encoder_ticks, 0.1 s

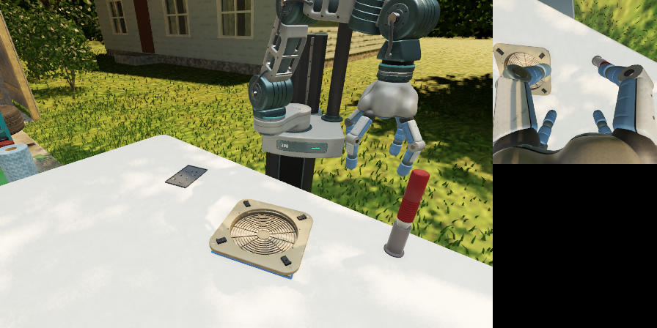R joints 26 -68 18 87 0 75 3, 509 194 272, 0 0 -100, 78 63 0, 116, tips 0 -67 157, 67 0 158, 0 67 157, -67 0 157. Torso joints 583. Base. Camera 1071 27 523, -87 -18 -47, -20 98 0
2347,1275,2256,3034,2043,2903,2081,116,0,-67,157,67,0,158,0,67,157,-67,0,157,583,0,0,2048

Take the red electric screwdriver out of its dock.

2277,1301,2296,2974,2040,2922,2081,69,0,-44,155,32,0,154,0,32,153,-32,0,153,582,0,0,2048
